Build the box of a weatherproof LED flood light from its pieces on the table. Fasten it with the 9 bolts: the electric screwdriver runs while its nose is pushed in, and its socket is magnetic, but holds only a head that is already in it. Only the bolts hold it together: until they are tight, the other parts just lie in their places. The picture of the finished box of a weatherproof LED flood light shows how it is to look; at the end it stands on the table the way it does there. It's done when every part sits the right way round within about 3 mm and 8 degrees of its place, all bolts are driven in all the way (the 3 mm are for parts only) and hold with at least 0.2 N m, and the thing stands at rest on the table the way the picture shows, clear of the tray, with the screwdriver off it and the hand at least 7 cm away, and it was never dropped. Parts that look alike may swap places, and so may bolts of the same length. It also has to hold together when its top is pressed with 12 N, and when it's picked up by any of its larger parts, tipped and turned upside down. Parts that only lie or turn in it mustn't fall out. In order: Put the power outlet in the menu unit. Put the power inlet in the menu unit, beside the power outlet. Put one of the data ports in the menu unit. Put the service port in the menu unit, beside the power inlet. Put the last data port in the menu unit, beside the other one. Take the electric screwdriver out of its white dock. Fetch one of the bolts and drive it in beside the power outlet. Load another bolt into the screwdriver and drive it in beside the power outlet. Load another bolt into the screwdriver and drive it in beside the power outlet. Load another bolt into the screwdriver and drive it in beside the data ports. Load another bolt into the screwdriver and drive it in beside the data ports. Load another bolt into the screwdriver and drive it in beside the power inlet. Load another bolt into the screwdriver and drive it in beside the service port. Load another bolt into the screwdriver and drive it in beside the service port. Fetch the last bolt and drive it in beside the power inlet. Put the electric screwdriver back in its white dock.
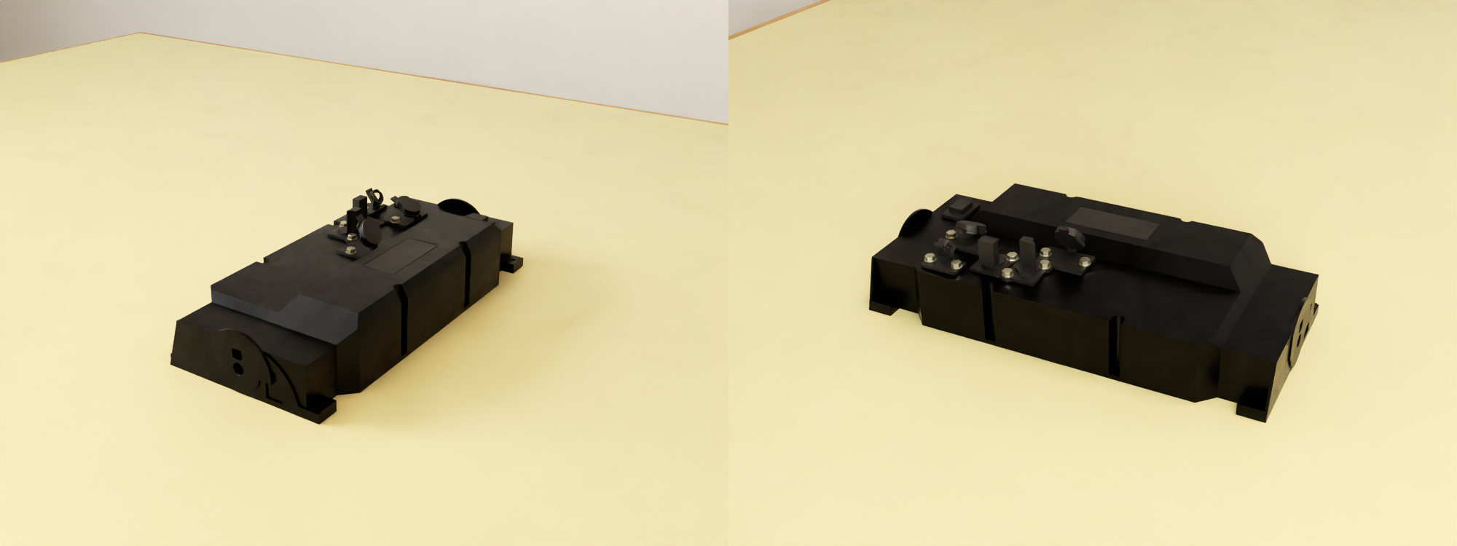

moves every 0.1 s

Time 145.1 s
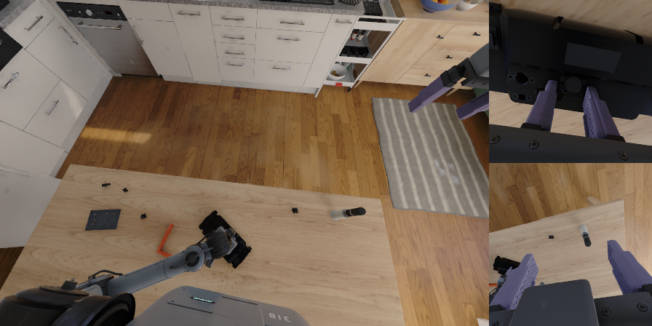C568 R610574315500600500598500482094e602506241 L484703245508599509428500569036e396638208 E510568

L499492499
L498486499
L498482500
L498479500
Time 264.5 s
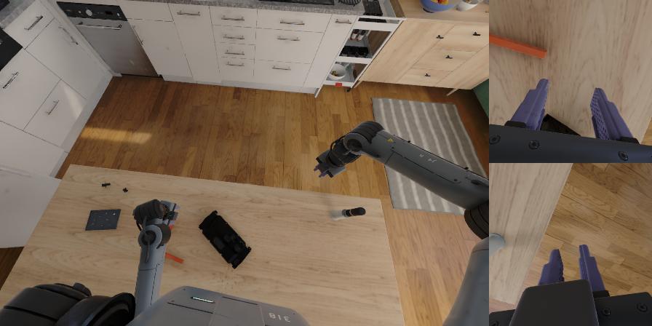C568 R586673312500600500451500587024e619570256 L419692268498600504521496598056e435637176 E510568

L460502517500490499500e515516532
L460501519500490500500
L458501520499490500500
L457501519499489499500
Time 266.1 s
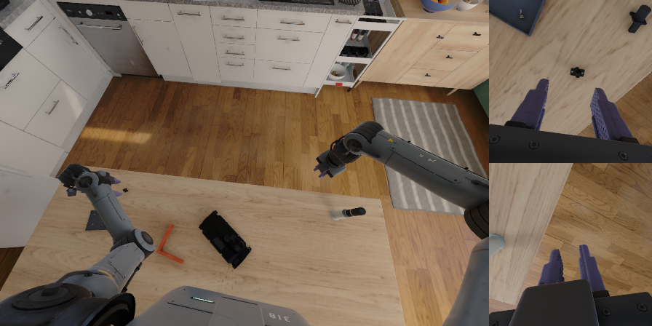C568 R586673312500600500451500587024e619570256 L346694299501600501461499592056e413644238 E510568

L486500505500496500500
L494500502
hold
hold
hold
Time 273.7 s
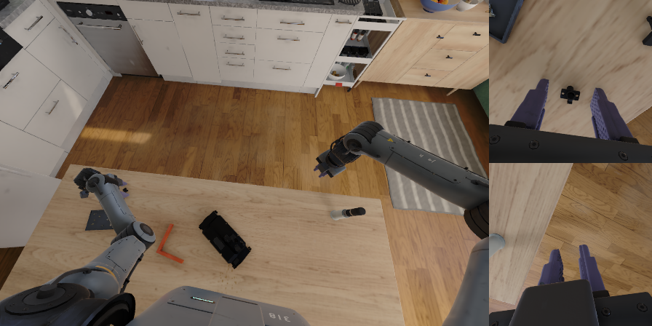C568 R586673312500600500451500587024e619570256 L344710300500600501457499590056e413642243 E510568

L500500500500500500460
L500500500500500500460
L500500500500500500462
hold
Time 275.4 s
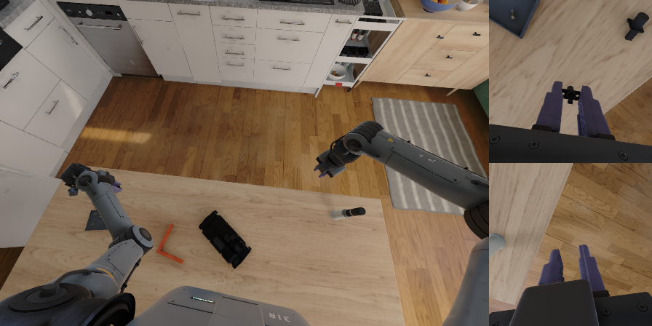C568 R586673312500600500451500587024e619570256 L345697300500600501457499590023e412643240 E510568

hold
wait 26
L503499499
L508497497500499500500
L516495494
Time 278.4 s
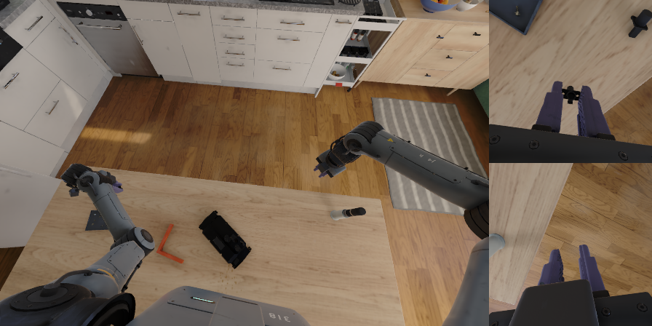C568 R586673312500600500451500587024e619570256 L347696299500600501456499590023e413644239 E510568

L524492490500499500500
L532490487500498500500
L537488484500497499500
L540489483500497499500
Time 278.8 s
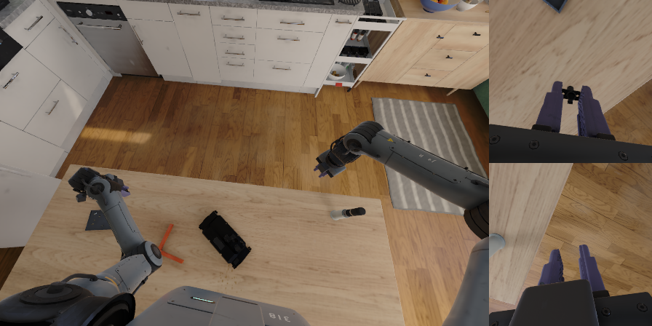C568 R586673312500600500451500587024e619570256 L360692294500600501454499589023e420647228 E510568

L541490482499497500500
L542491482499497500500
L542493483500497499500
L543494483500497499500
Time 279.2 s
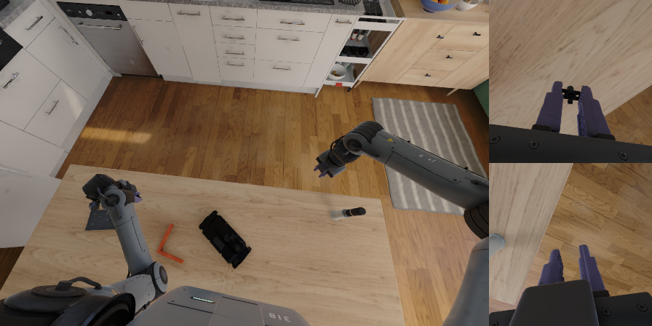C568 R586673312500600500451500587024e619570256 L380688285499600501449499586023e427648213 E510568

L544493483500497499500
L545493482500497500500e506494464
L547494483500497500500
L546495483500497499500
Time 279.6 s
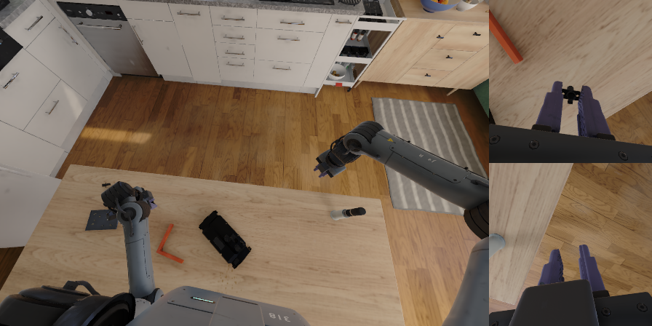C568 R586673312500600500451500587024e619570256 L401685278499600501446498584023e430646197 E510568

L544497483500498499500
L544499483500498499500
L545499482500497500500
L546499481500497500500e479485473
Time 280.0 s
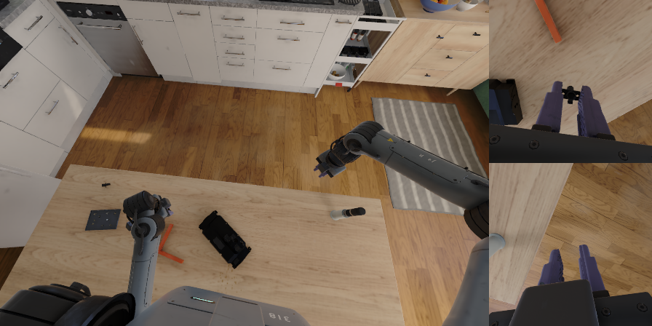C568 R586673312500600500451500587024e619570256 L420684270499600501442498581023e429640183 E510568

L546500481500497499500
L545500482500497499500
L544500484500497500500
L544501484500497500500
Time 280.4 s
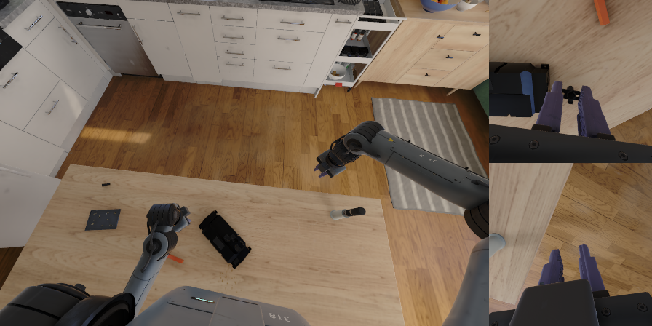C568 R586673312500600500451500587024e619570256 L440684262498600501438498579023e414634176 E510568

L546502483500497499500
L548504482500497499500
L547504481500497499500
L544505482500498499500
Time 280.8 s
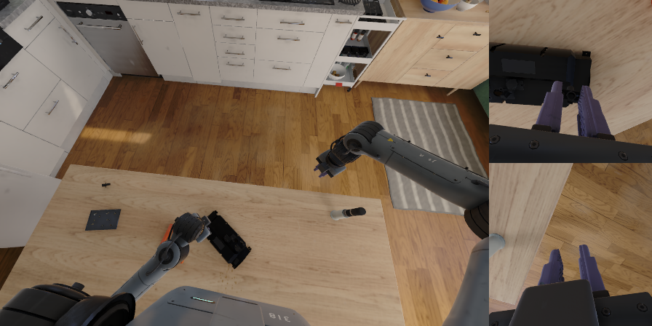C568 R586673312500600500451500587024e619570256 L461685253499600502435498576023e398633187 E510568

L542506483500498499500
L541507483500497499500
L543507483500497500500
L544508483499497500500
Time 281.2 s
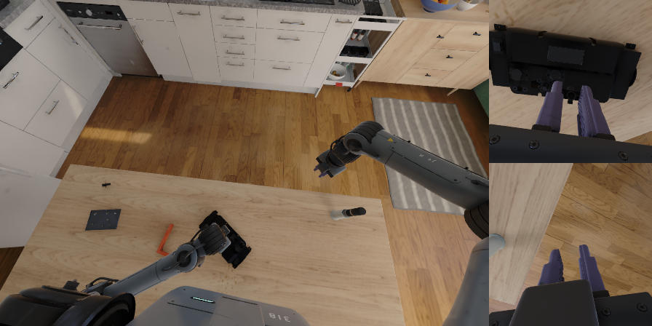C568 R586673312500600500451500587024e619570256 L479688245499600502431498573023e397638203 E510568

L545510485499497500500
L541510486500498500500
L534509488500498500500
L524508492
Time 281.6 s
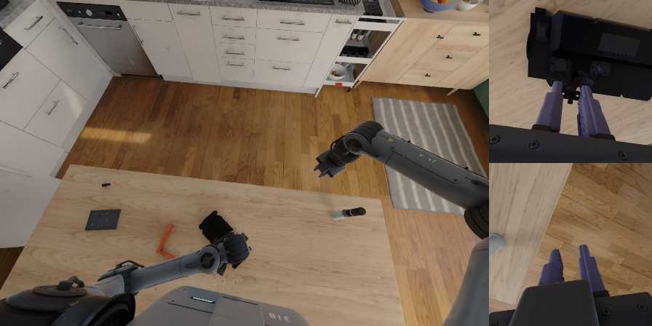C568 R586673312500600500451500587024e619570256 L496692239499600501429498570023e408644213 E510568

L516506494500499499500
L509503498
hold
hold
L500500500
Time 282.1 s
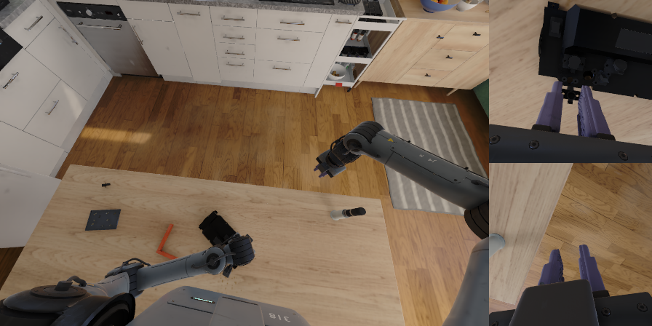C568 R586673312500600500451500587024e619570256 L499693238499600501428499570023e411645215 E510568

hold
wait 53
L501500500
L504501500498500498500
L508503500496501495500
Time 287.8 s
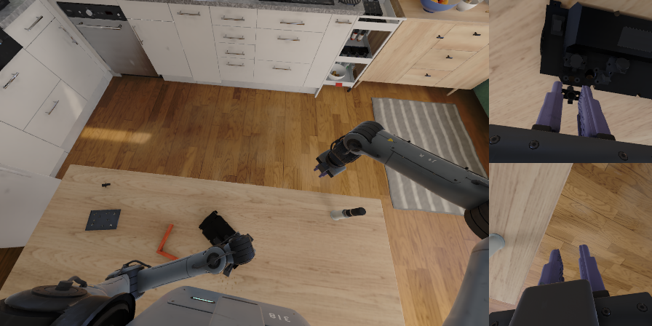C568 R586673312500600500451500587024e619570256 L500694238502600499428502570023e412646213 E510568

L507506500494501493500
L503509501494500493500
L497512500495500494500
L493513499496500496500
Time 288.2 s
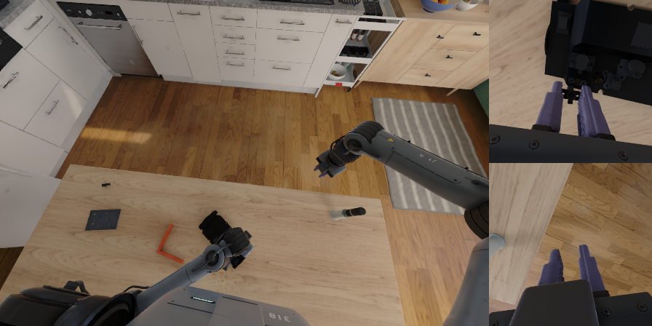C568 R586673312500600500451500587024e619570256 L500698238511599490430515570023e418644196 E510568

L492510499497499498500
L495505500
L497502500500500500500
hold
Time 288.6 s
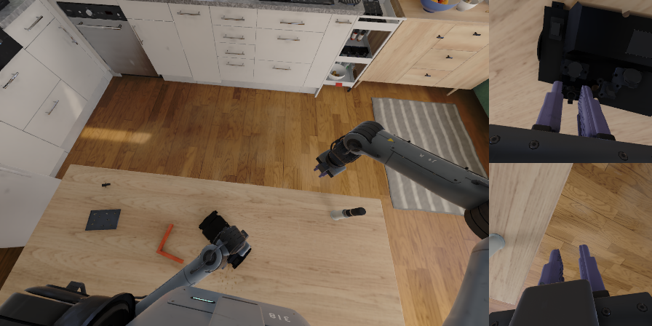C568 R586673312500600500451500587024e619570256 L498700238513599488429517569023e419642190 E510568

hold
hold
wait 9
L500500501500500499500
L500501501
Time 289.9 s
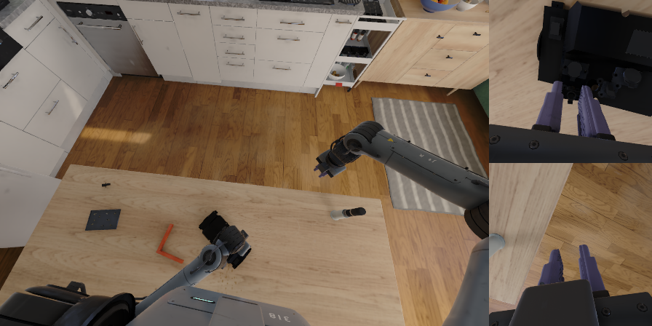C568 R586673312500600500451500587024e619570256 L498700238514598488430518569023e420642189 E510568

hold
L499500501
L498500502
L499500501501500501500
